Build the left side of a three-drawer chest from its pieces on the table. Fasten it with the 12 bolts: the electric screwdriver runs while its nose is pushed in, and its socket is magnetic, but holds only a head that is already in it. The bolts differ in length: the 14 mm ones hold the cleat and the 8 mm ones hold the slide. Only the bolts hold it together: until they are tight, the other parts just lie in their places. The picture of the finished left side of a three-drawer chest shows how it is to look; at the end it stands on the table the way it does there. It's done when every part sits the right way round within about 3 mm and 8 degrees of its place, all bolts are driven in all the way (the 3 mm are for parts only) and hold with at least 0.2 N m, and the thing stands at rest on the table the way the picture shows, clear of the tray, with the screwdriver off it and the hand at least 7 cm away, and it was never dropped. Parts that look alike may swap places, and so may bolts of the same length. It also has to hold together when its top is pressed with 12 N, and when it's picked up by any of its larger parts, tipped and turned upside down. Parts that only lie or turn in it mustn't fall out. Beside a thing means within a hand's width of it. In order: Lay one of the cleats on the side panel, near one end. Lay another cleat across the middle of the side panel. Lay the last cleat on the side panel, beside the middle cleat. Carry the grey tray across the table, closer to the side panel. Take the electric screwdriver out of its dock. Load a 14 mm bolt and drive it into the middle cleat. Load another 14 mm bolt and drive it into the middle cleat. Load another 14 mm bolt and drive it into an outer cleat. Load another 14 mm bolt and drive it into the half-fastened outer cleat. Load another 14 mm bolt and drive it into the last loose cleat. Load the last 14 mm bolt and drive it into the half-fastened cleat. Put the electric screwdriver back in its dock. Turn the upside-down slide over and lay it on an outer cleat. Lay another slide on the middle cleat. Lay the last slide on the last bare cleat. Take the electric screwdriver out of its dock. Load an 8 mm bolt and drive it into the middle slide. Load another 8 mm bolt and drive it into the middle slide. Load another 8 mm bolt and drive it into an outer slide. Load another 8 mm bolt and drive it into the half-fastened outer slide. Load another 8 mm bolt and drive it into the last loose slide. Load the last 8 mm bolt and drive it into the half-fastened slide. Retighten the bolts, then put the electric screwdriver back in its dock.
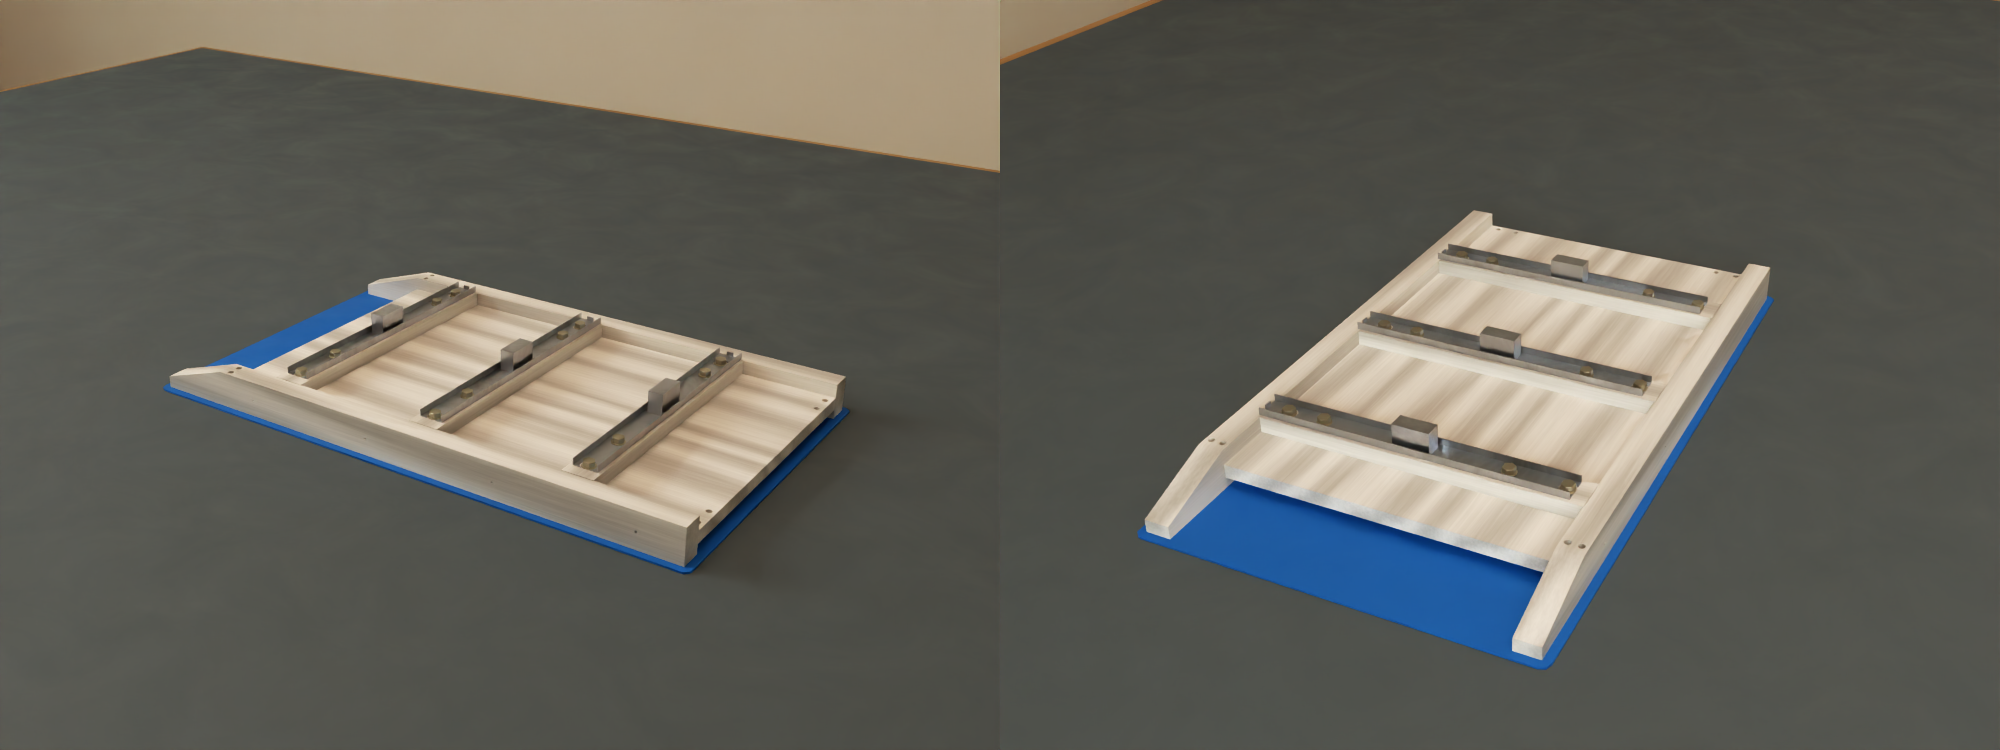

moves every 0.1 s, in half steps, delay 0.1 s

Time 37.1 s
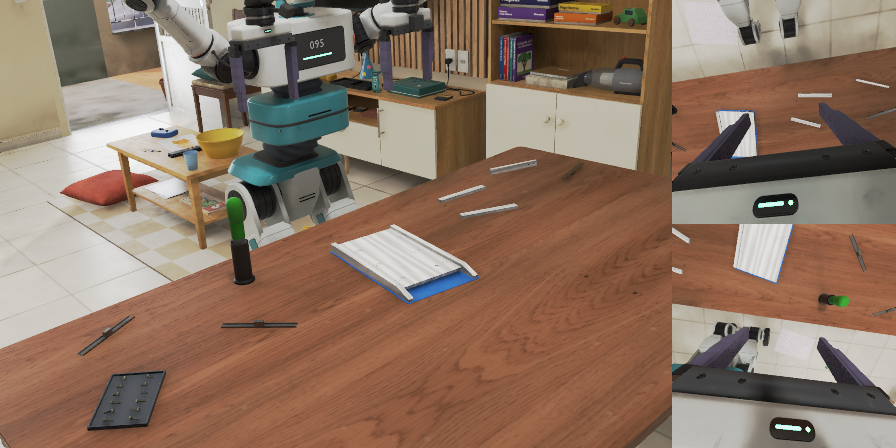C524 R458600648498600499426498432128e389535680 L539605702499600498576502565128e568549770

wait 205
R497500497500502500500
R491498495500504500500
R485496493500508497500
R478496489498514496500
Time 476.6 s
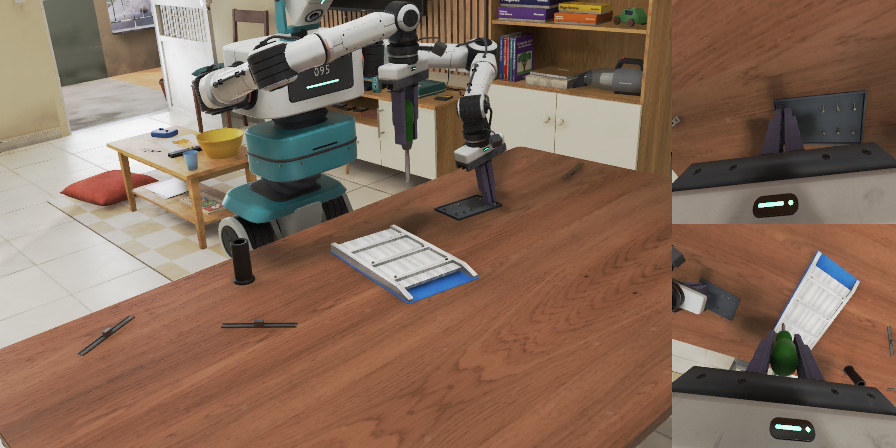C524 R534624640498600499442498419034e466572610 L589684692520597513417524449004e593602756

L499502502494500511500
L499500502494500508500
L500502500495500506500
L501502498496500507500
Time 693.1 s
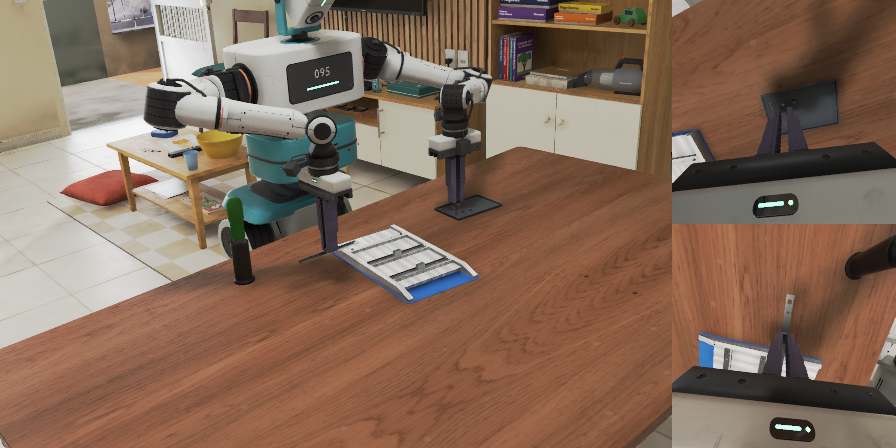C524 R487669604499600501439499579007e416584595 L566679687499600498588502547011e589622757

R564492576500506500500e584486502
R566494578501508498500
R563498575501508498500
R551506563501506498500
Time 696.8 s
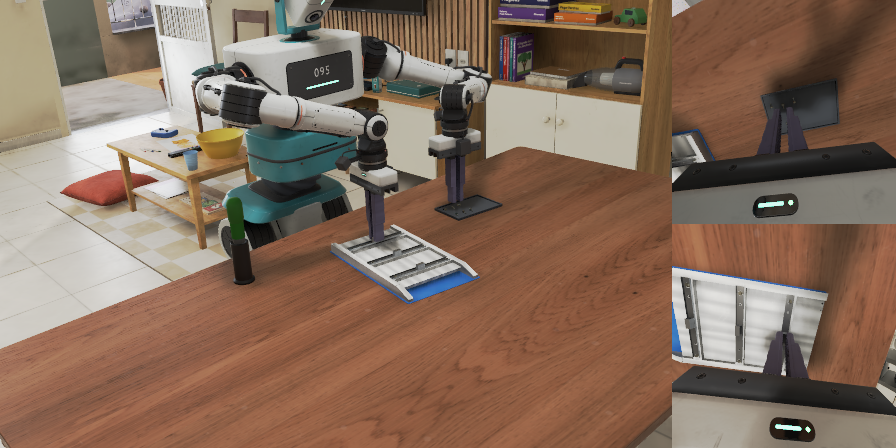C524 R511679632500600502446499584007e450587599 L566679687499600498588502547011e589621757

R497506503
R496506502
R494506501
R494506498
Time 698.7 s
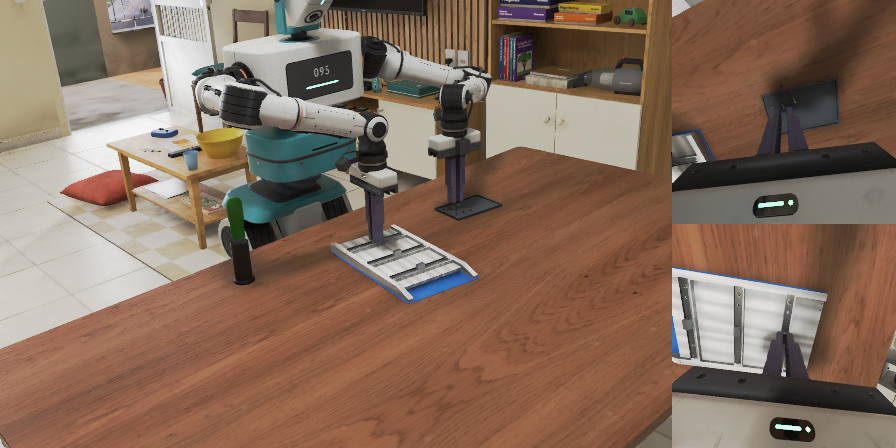C524 R511679633499600502446498584007e451587599 L565679687499600498588502547011e589621757

R497504503
R497504500
R497504497
R497504495
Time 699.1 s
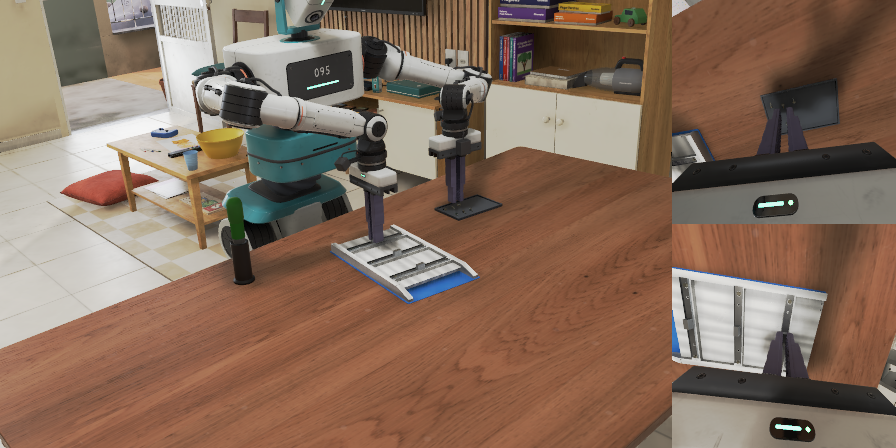C524 R511679633500600501446499584007e451587599 L566679687499600498588502547011e589621757

R498504493
R501504493
R505506494
R507506495
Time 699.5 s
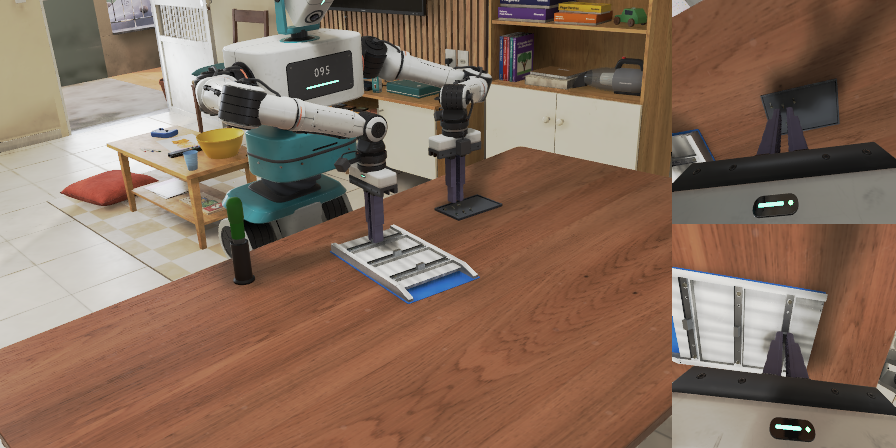C524 R511679632500600502446498584007e450587599 L566679687499600498588502547011e589621757

R505506497
R504506501
R502504501
R500504503
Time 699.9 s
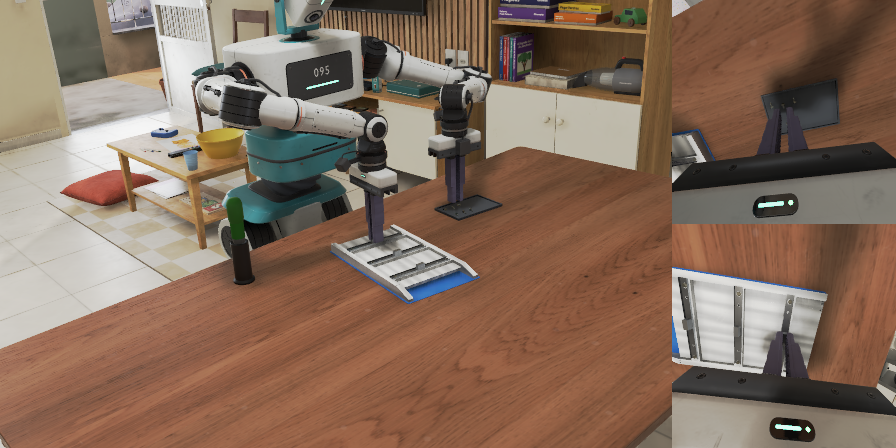C524 R511679633500600502446498584007e450588599 L565679687499600498588502547011e589621757

R497504500
hold
R497504497
R499504494
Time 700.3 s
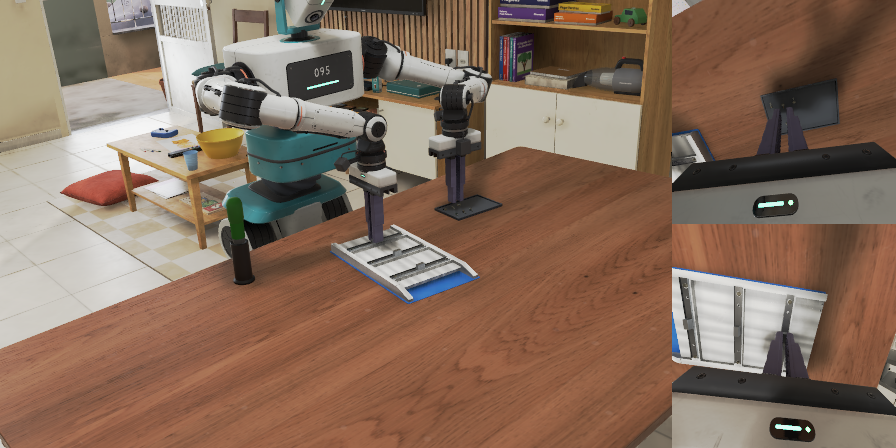C524 R511679633500600501446499584007e450587599 L566679687499600498588502547011e589621757

hold
R502504494
R504504495
hold
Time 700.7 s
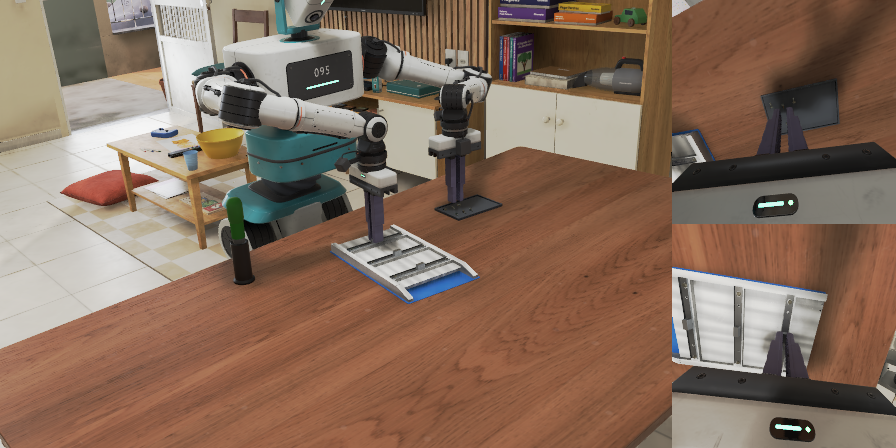C524 R511679633499600502446498584007e450588599 L566679687499600498588502547011e589621757

R503502497
R501502498
hold
hold
hold
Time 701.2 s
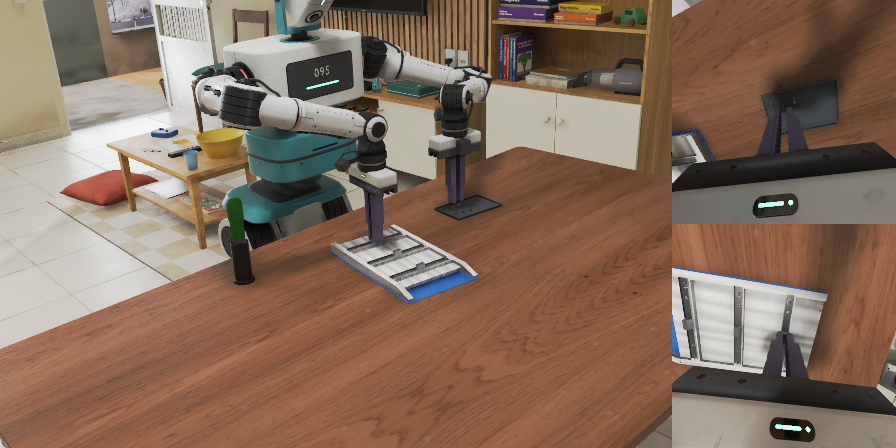C524 R511679633500600502446499584007e450588599 L566679687499600498588502547011e589621757

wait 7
R501500498500502500517
hold
hold
hold
R500500500
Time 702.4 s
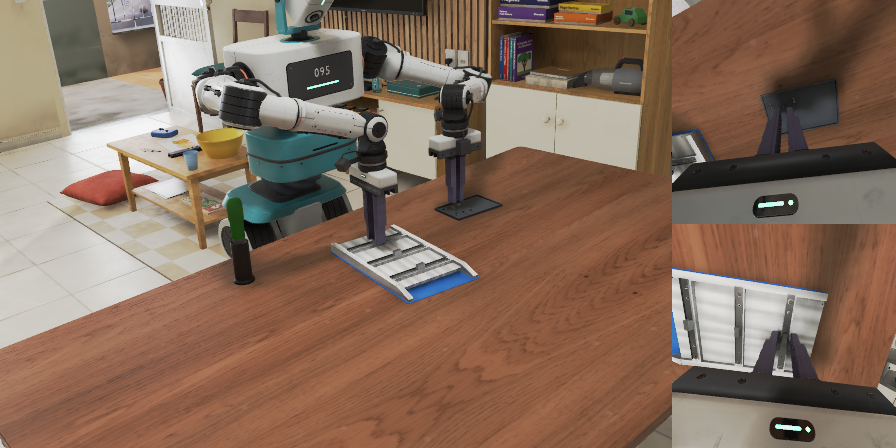C524 R511679632500600502447499585024e450588599 L566679687499600498588502547011e589621757

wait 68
R500500500500500500476
hold
hold
hold
hold
hold
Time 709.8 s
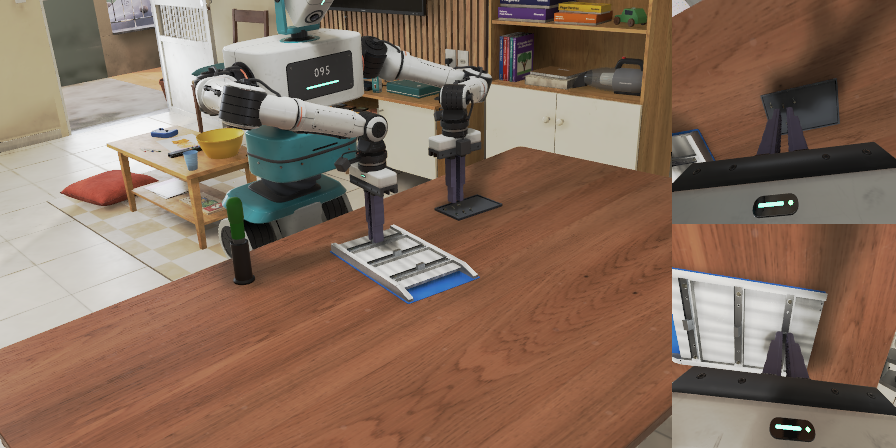C524 R511679632500600502447498585007e450588599 L566679687499600498588502547011e589621757

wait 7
R501502498500500497500
R503502500
R506502499
R504504501
